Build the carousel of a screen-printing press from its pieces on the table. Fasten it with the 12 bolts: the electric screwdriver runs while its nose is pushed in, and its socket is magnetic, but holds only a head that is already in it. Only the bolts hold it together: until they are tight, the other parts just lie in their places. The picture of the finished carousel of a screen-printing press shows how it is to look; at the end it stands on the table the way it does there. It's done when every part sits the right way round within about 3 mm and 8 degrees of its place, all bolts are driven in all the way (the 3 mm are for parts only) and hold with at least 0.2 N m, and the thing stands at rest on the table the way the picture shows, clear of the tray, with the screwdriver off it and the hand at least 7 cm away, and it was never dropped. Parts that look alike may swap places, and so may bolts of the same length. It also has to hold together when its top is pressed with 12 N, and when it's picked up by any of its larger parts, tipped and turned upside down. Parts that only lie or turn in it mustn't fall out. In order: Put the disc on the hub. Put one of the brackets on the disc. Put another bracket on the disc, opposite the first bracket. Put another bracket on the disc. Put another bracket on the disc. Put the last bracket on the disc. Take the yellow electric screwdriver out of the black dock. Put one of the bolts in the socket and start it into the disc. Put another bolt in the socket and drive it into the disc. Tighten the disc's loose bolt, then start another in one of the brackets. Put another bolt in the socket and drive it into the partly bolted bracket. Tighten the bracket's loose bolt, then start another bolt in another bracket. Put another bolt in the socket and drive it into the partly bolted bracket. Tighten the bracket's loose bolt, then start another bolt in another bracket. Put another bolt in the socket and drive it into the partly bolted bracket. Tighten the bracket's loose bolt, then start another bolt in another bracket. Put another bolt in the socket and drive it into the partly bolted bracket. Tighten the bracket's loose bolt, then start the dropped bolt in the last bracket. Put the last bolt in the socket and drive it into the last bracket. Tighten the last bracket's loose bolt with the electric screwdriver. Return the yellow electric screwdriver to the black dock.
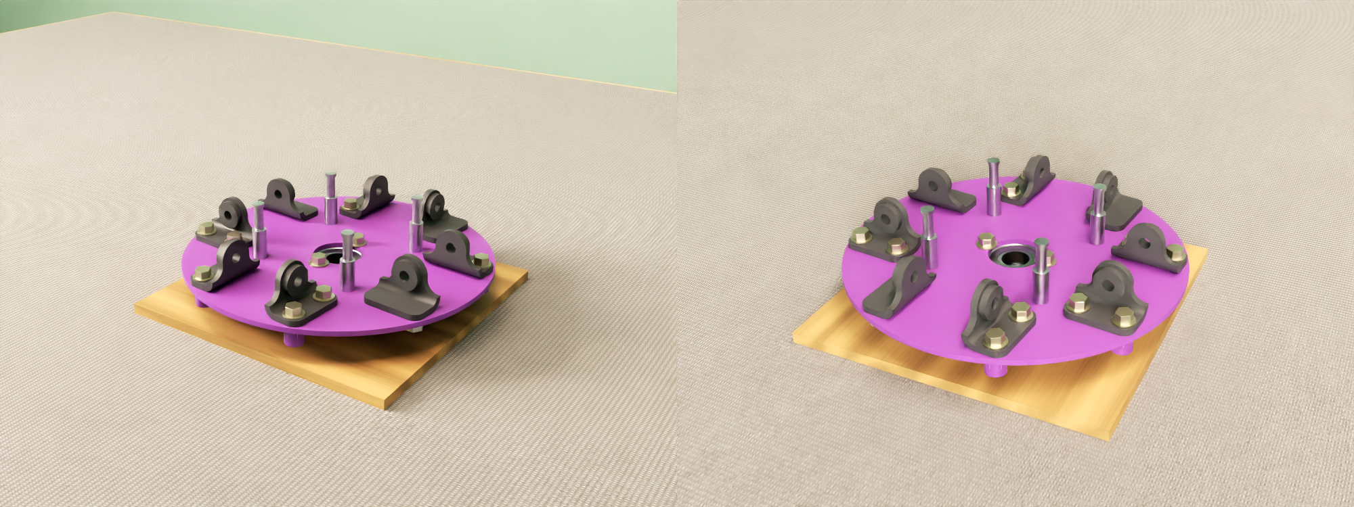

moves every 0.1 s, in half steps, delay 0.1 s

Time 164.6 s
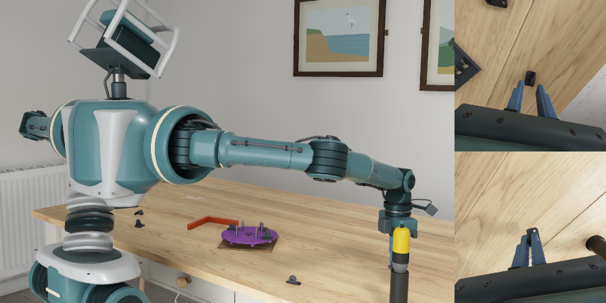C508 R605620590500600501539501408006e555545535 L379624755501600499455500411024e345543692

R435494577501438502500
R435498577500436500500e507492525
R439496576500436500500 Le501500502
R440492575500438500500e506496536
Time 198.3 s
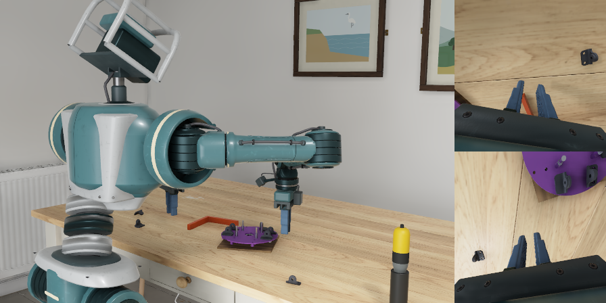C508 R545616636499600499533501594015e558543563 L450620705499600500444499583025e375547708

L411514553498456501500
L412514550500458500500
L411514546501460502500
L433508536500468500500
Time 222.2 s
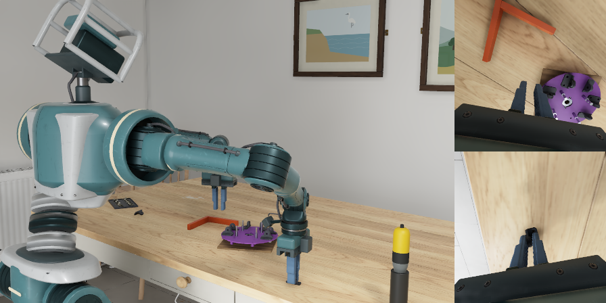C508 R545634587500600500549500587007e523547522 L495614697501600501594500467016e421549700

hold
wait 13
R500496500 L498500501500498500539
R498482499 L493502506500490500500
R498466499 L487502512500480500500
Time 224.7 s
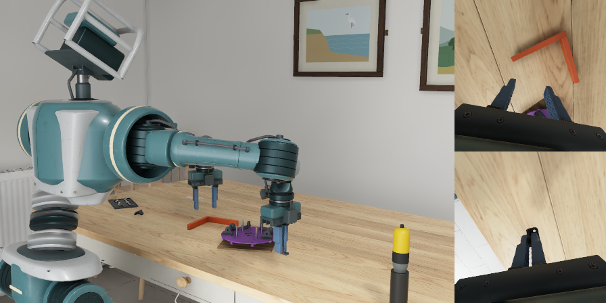C508 R536619610499600500583501556006e530544538 L480615708500600501588500548055e407549709

R461486596502558499500e524498591 L461508532500434500500
R464484598502556499500 L462506534500434500500e463500517
R468486599502558499500 L461506532500436500500
R470488600502558499500 L463504529500436500500
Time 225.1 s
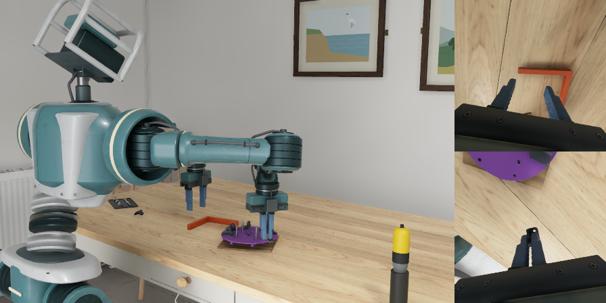C508 R529616631499600501599500517006e534543558 L473617714500600501555499583055e399549713

R472490598500558500500 L460512528498434501500
R472486598501556502500 L461508530498434501500
R472494585502550501500 L461508530500436500500
R476504567502542499500 L463506529500436500500e465496510
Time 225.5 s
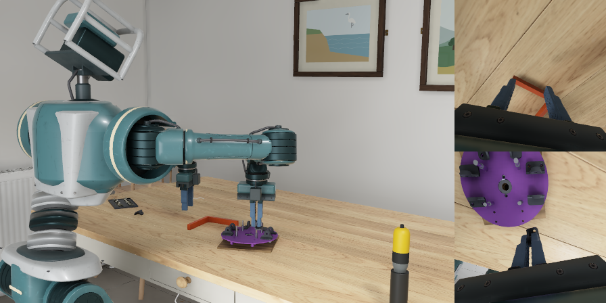C508 R522614653499600501596501473006e533544577 L463619721499600500504500600055e391551715

R486516537502524499500 L465504529500436500500
R493522512 L463502531500434500500
R498516501 L463500531500436500500
L463504531500436500500
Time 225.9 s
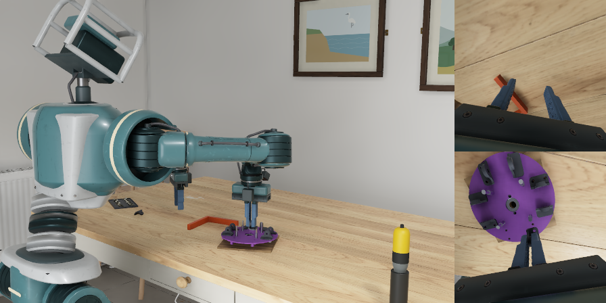C508 R521617656499600502594502466006e531547582 L457619727499600500463500593055e384551716

L463506531498436501500
L461506532498436501500e470496502
L461506532500436500500
L462506536500434500500
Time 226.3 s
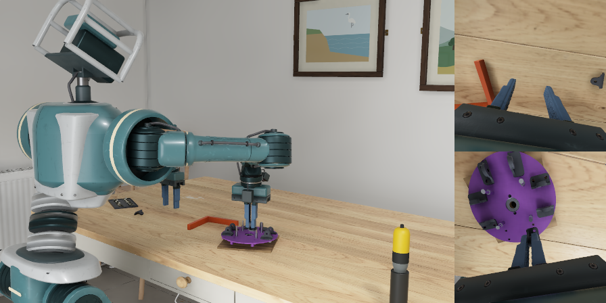C508 R521617656499600502594501466006e531546582 L449621734500600499424500565055e377550717

L462508534500436500500
L461506532500434500500
L463506529500434500500
L465504531500436500500e479496500
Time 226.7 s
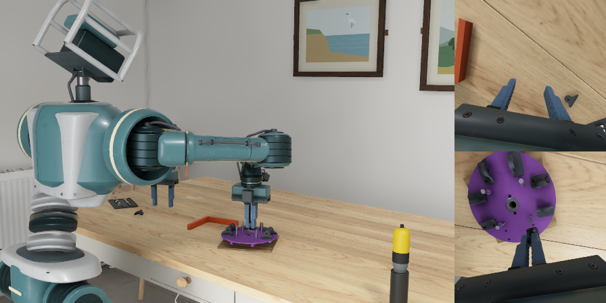C508 R521617656499600502594501466006e531547582 L441622742500600499401500516055e371552717

L463504531500436500500
L460504534500434500500
L461506532500436500500
L463502531500436500500
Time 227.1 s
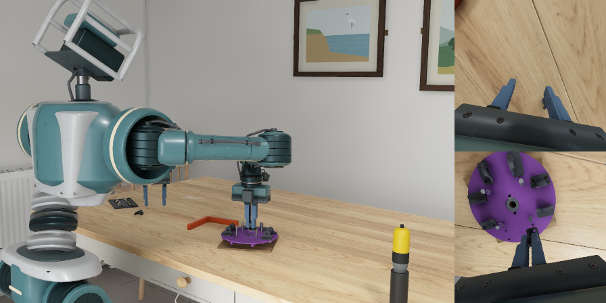C508 R521618656499600502594501466006e531546582 L434623748500600499403500475055e367551717

L463504529501436502500
L461504530500436500500
L461506530500434500500e481496499
L461506530500436500500
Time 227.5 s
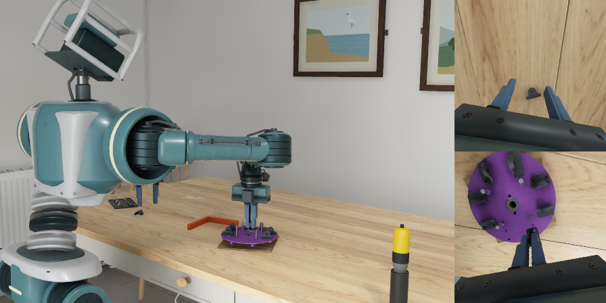C508 R521618656499600502594501466006e531547582 L424624756501600499430500428055e363551716

L464504527500442500500
L469504521500452500500
L477504515500466500500
L486504510500478500500
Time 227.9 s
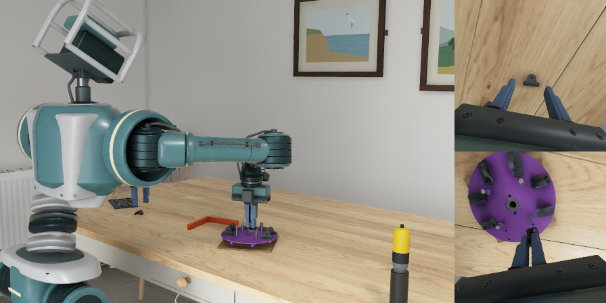C508 R521617656499600502594501466006e531547582 L419625760501600499455500411055e360552716

hold
hold
hold
hold
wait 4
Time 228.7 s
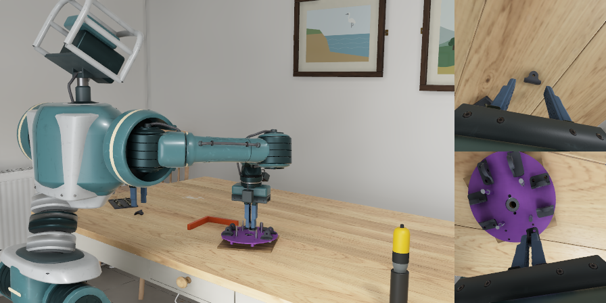C508 R521617656499600502594501466006e531547582 L418625761501600499458500409055e359552716

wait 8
R500502500
R500510500498500499500
R500518500e496500509
R498524501498498499500
R498526501
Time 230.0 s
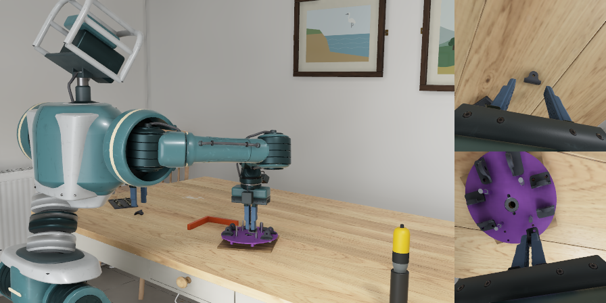C508 R521621656500600501594500467006e531547584 L418625761501600499458500409055e360551716

R500526500
R500520500
R500514500
R500508500
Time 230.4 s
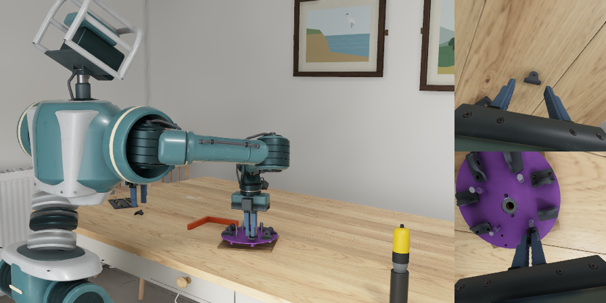C508 R521625656500600500595500467006e530550584 L418625761501600499458500409055e360551716

R500504500
R499504498
hold
hold
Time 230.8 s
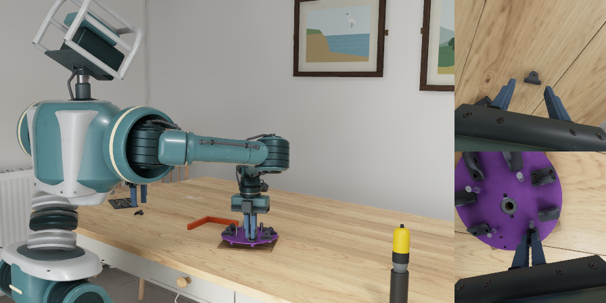C508 R521626656500600500595500467006e530550584 L418625761501600499458500409055e360551716

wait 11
R501502502
R499504502
hold
hold
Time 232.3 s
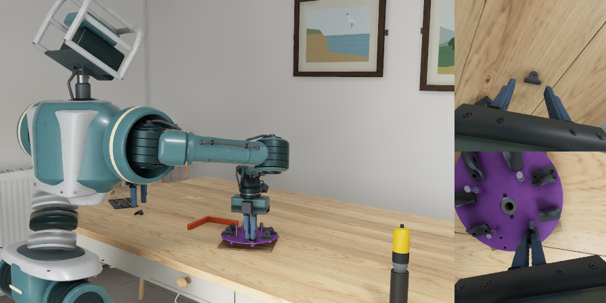C508 R520627657500600500595500467006e530550585 L418625761501600499458500409055e360551716

hold
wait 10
R500500500500500500514
R500500500500500500509
hold
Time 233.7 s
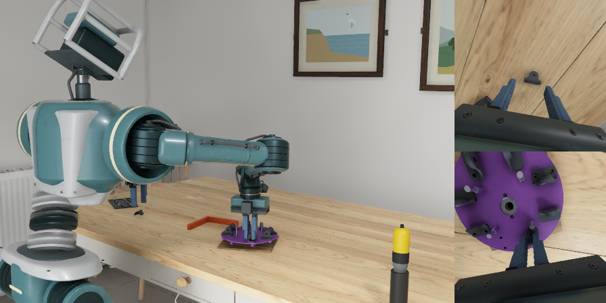C508 R520627656500600500595500467015e530550585 L418625761501600499458500409055e360551716

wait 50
R500498500 L500502500
R500488500 L496512499
R500478500 L493524496
R500472500 L492532494
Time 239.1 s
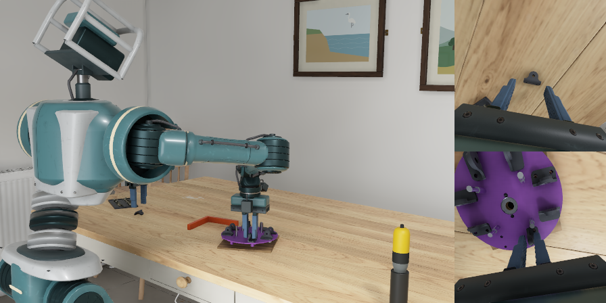C508 R520624656500600500595500467015e530549584 L417628761501600499458500409055e360552716

R500468500500500500506 L496532495
R498458501501496502500 L499528498
R494452502502490501497 L500524500500498500473
R482462509507470504500 L501514502
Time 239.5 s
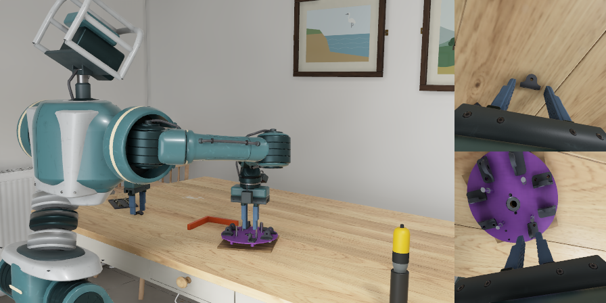C508 R519615657499600502596501473018e531545583 L417634760501600499459499409045e360554715

R470480517513452509500
R465488523515442510500 L500502500
R462490521517440510500
R461490524519440507500
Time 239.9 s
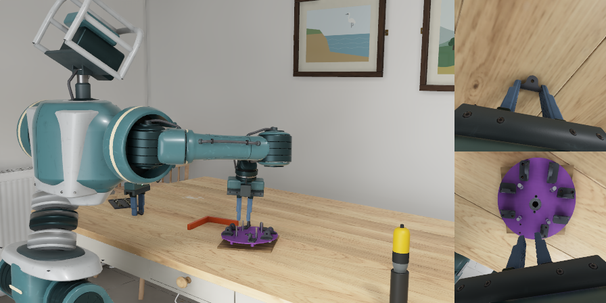C508 R512612661490599511598509516018e531546582 L417634760501600499459500409036e361555715

R463488523521442507500
R462486521520440505500
R462488521522442504500
R461488524526442503500
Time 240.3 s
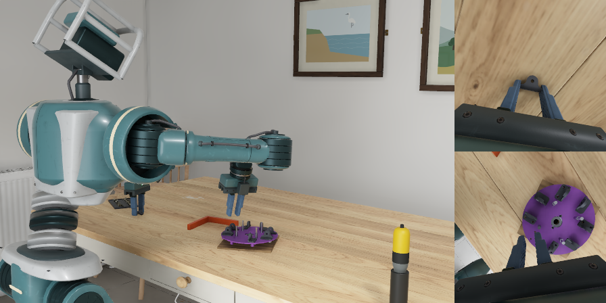C508 R503609666480596520582506557018e531548582 L417634760501600499459500409036e361555715

R461486524527442501500
R463488523529442498500e500506500
R460490522529444498500
R460488522530444498500
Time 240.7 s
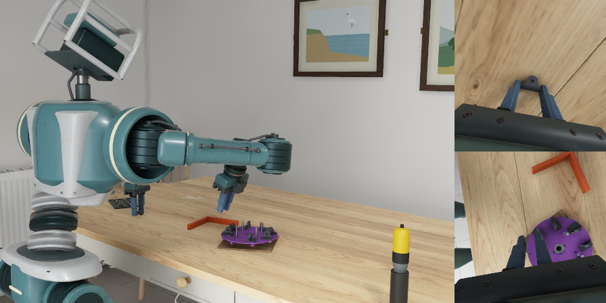C508 R496607670471592528556492582018e531550582 L417634760501600499459500409036e360555716

R460486522532446497500
R460486522534448494500
R460488522535448492500
R463488523537448491500
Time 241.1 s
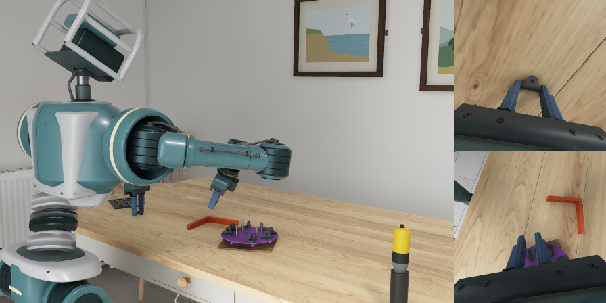C508 R487603676461584538515465592018e530554582 L417634760501600499459500409036e360555716

R463488523539450491500
R463486523540452488500
R461486524540452487500
R463486523542454486500
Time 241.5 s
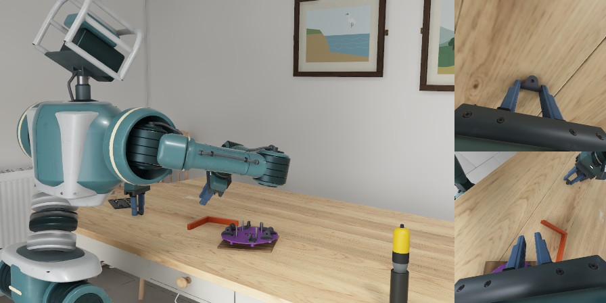C508 R478601681453575546480440577018e529559583 L417634760501600499459500409036e360555716

R467486522542458486500
R470486519540462487500
R473488514534468488500
R479492508525476493500
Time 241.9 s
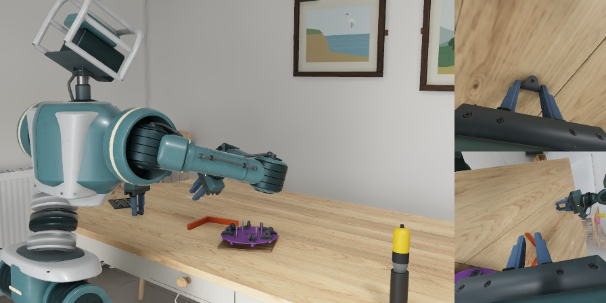C508 R473598684447567552458426553018e528563584 L417634760501600499459500409036e360555716

R489494505515484496500
hold
R498500501502498499500
hold
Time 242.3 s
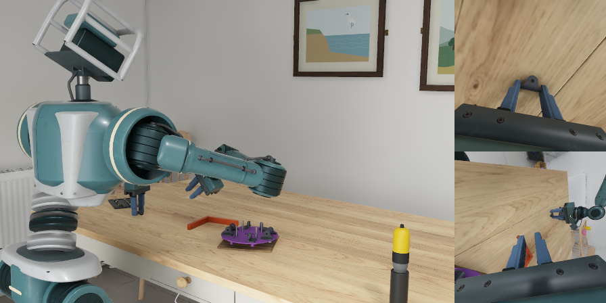C508 R471597684445565552453424544018e527565585 L417634760501600499459500409036e360555716

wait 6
L499492498
L501478498
L504462499e492478502
Re500492500 L505452496499502498500
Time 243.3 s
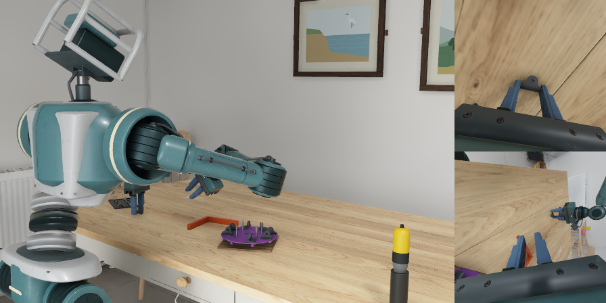C508 R471597684445565552453424544018e527565584 L417632760501600499459500409036e359553716

L515452481493504491500
L531464462485506484500
R500504500 L545478439476508474500
L558484421472510467500
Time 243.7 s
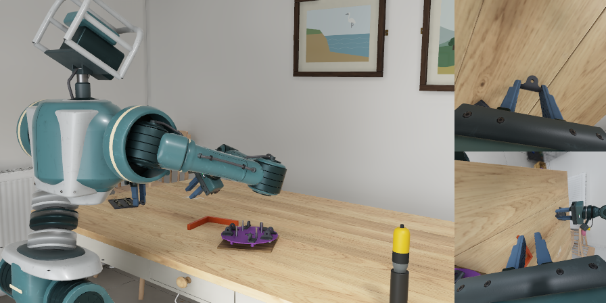C508 R471598684445565552453424544018e527564584 L423623752512599489455496411036e356550715

L564486411470512461500
L563486409468512461500
L563486409468510459500
L563486409469510459500
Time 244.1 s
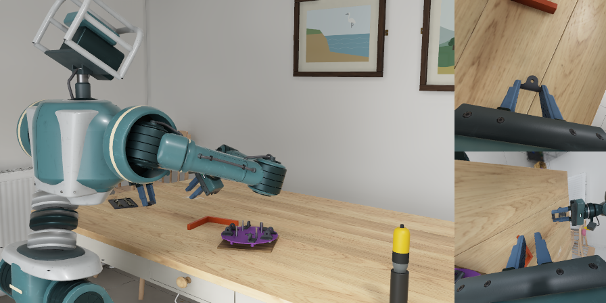C508 R471598685445565552453424544018e527564584 L435620735534589469447490416036e353554714

L560484410471510458500
L561482408471510456500
L560482410473508456500
L562484412473506456500e505538490
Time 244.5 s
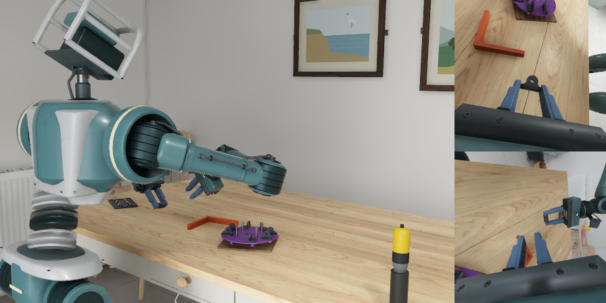C508 R471597685445565552453424544018e527564584 L448616716555566449438491422036e351561712

L562484412473506456500
L559482416473506458500
L551480425477504465500
L544476442484504473500
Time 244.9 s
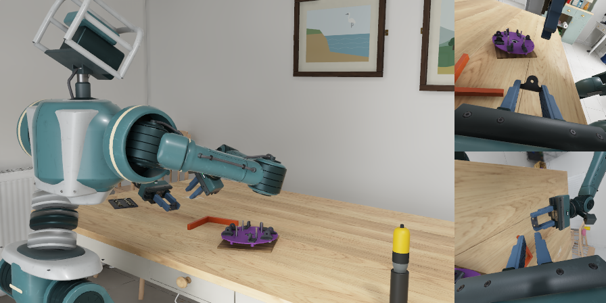C508 R471598685445565552453424544018e527564584 L461612697568535436433497426036e355572709

L534474459492502486500
L522476475e507514496
L513482486499500498500
L505492495
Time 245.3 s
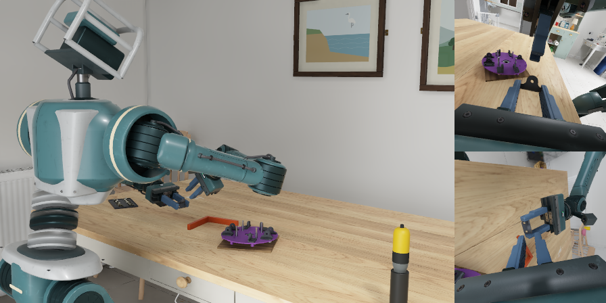C508 R471598685445565552453424544018e527564584 L467607689570525434432499427036e357575708

hold
hold
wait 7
R498502501
R493508504
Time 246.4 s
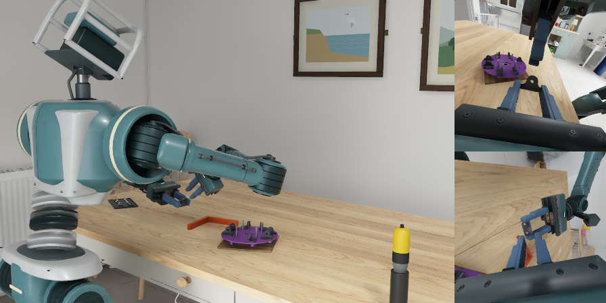C508 R471598685445565553453424544018e527564585 L467607689570525434432499427036e357575708

R486514510
R482518516
R480518516
R484518515
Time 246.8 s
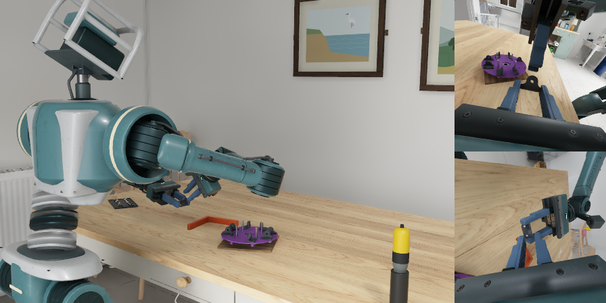C508 R468601687445565552453424544018e525565588 L467607689570525434432499427036e357575708

R485516513
R489514512
R492512509
hold
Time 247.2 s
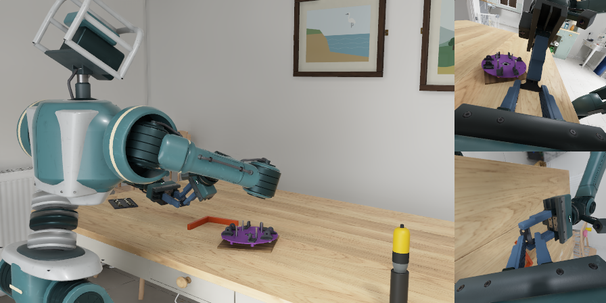C508 R465604690445565552453424544018e524567591 L467607689570525434432499427036e357575708

hold
R500498500500500500482
hold
R501500502
hold
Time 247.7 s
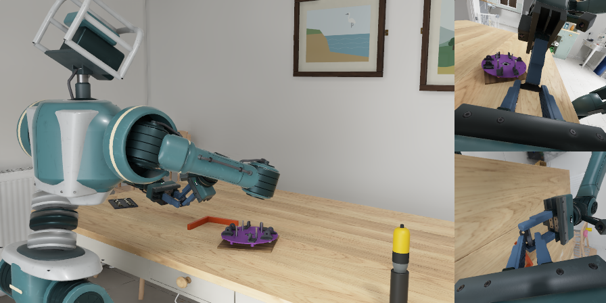C508 R465604690445565552453424544018e524567591 L467607689570525434432499427036e357575708

R500500500
hold
hold
hold
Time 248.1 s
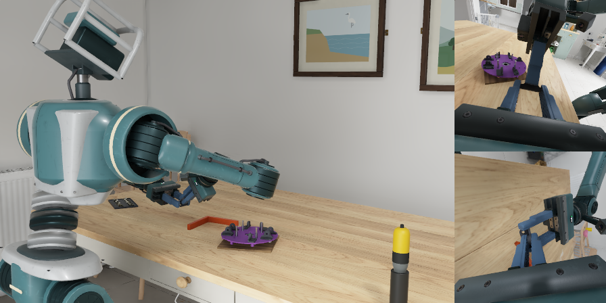C508 R465604690445565552453424544006e524567591 L467607689570525434432499427036e357575708

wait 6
L500500500500500500518
hold
hold
hold
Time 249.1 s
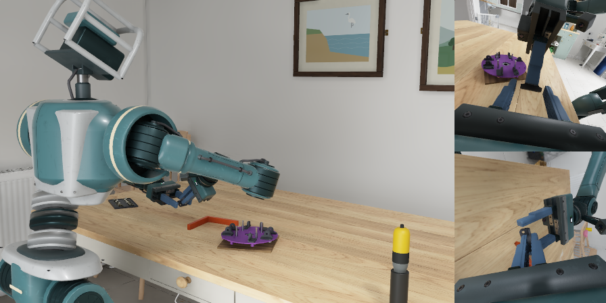C508 R465604690445565552453424544006e524567591 L467607689570525434432499427054e357575708

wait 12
R505496496 L497498503
R512486490 L490496509
R520482484494504502500 L482494518
R524490481485514504500 L474492524
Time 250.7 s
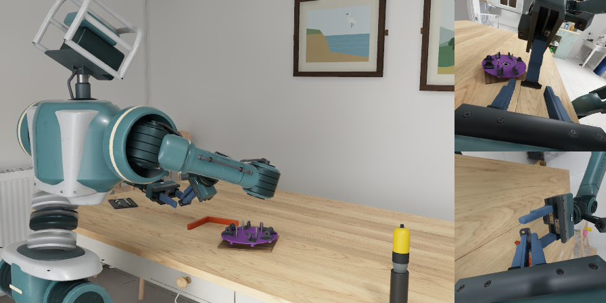C508 R468602688445565552454424546006e525566589 L465606691570525434432499427054e355574708

R526500482474526510500 L472492525
R530506481464536512500 L477492521
R531508479458540514500 L487496512
R531508477456544515500 L495498505
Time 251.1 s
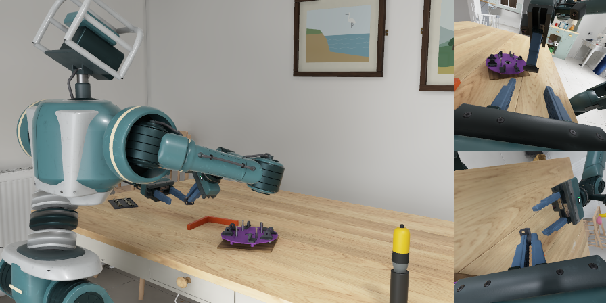C508 R474603684451573548474436572006e527561587 L461604695571525434432499427054e352573708

R529508477458544514500
R529508477460546512500
R529508477462548511500
R531506479462550511500
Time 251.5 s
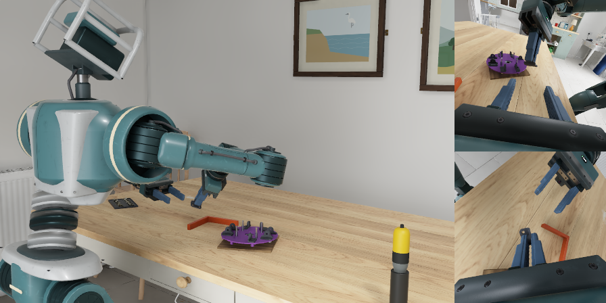C508 R480604679459582540507460591006e529557586 L461604695570525434432499427054e352573708

R533506478463550509500e506472500
R534506480464552506500
R529506479466552506500
R527506478468554505500
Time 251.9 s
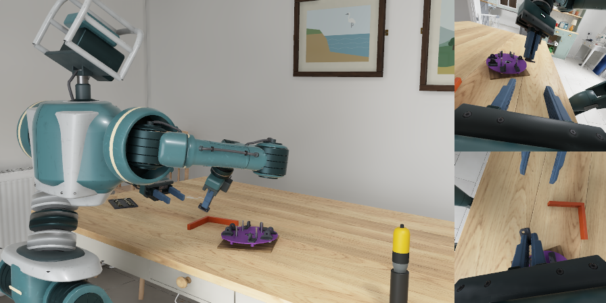C508 R487606675467589531544485589006e530552586 L461604695570525434432499427054e352573708

R529508477468556505500
R531506479470556502500
R532506480471556500500
R530506481475556499500
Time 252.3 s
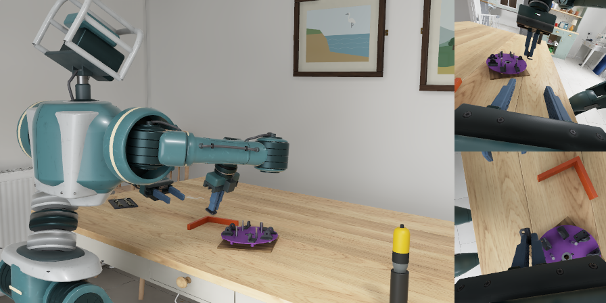C508 R493607670476595522576504564006e530549586 L461604695570525434432499427054e352573708

R532508480474556497500
R534508480476558496500
R533506478477560494500
R533504476479560493500
